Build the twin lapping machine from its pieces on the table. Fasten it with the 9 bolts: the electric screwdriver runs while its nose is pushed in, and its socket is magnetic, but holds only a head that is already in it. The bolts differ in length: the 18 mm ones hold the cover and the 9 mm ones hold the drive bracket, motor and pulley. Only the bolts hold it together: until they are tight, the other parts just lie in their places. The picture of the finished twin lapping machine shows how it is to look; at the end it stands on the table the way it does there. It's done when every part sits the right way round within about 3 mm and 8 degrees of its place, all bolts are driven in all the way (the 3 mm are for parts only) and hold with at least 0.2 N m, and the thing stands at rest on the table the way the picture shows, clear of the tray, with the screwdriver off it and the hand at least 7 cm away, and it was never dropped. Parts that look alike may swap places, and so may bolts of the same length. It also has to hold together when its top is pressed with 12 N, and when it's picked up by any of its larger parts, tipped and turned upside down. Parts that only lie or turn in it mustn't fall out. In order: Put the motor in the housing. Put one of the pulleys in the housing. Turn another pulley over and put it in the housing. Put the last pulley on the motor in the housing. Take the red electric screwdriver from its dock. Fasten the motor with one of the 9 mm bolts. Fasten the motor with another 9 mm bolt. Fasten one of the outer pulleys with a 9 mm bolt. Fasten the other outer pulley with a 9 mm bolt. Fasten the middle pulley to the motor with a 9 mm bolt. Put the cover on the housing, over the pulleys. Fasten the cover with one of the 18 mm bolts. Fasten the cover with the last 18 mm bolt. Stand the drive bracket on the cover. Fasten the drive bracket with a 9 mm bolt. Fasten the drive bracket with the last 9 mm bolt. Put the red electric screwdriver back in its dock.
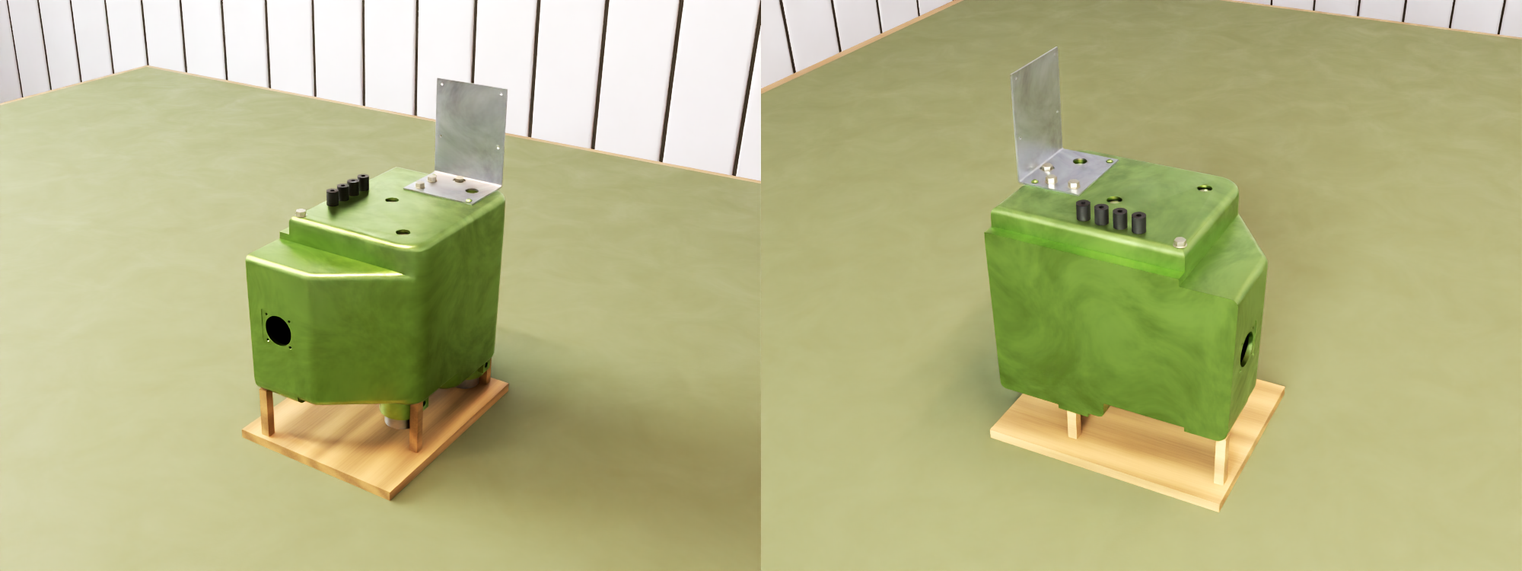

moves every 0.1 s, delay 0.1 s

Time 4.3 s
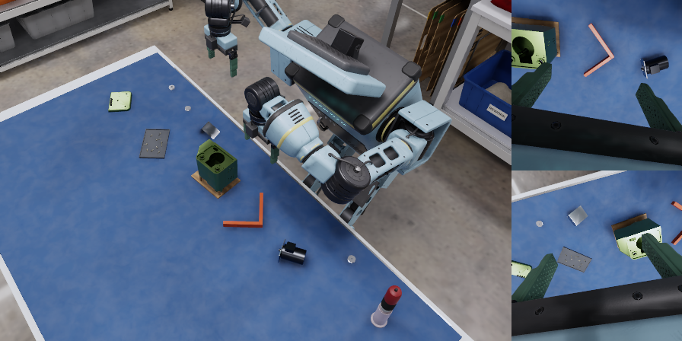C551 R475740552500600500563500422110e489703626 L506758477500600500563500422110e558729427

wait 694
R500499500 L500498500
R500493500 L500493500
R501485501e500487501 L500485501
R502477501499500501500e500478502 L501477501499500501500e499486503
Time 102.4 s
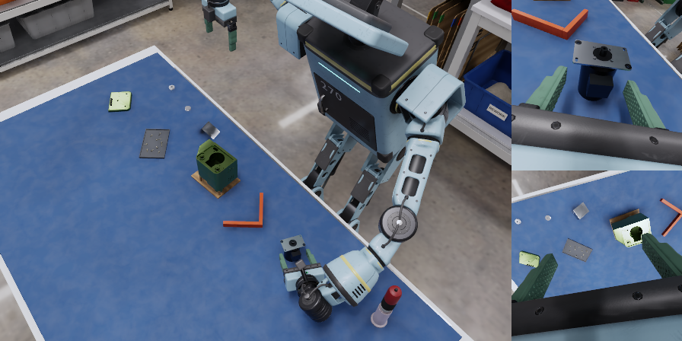C551 R475715552500600500563500422110e492675626 L533818423481537591598500520074e598764416

L502471490
L501465495
L500461499
L501463500
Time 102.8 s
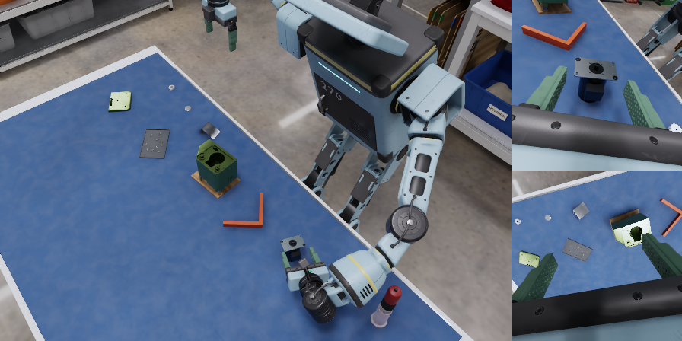C551 R475715552500600500563500422110e492675626 L533805419482538591598500520074e601759412

L501469500
L501478500
L500487500
hold
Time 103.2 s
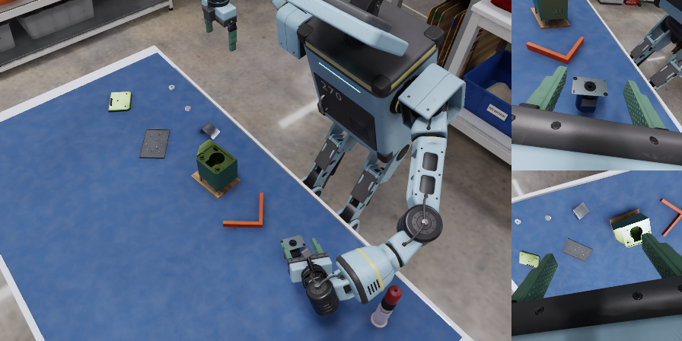C551 R475715552500600500563500422110e492675626 L534793419482538591598500520074e607754409

L500498500
hold
L500500500
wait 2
B500497500
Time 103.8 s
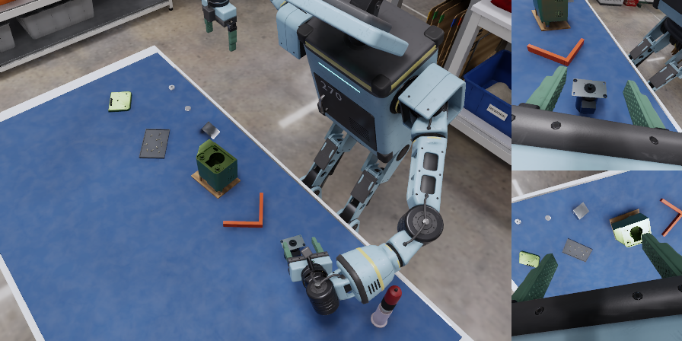C551 R475715552500600500563500422110e492675626 L534792419482538591598500520074e608753408

B500492500
B500486500
B500481500
B500476500
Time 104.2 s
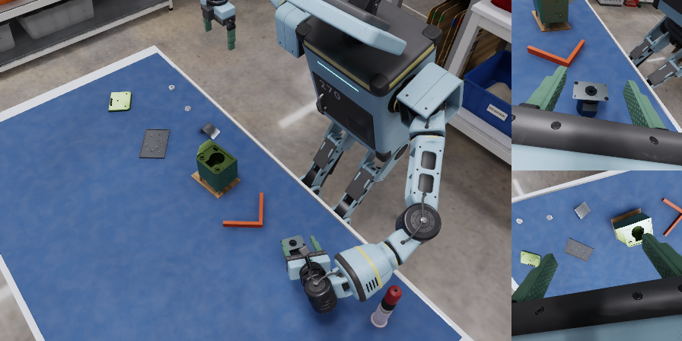C551 R473715554499600500563500422110e490675628 L532792421481537591598500520074e606753411

B500472501
B501469501
B501467500
B500465500
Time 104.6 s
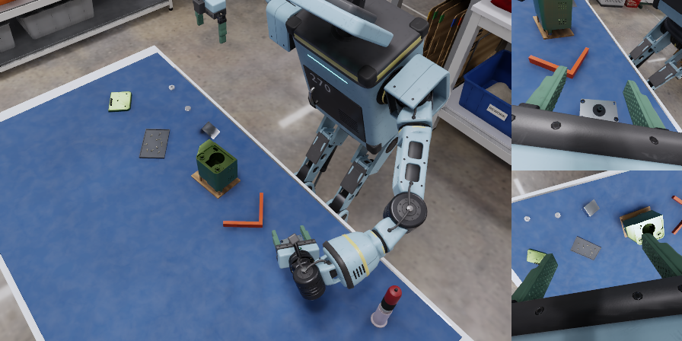C551 R466715563500600500563500422110e483675637 L525792430481537591598500520074e599753420

B500463501
B500463501
B500465500
B500467500
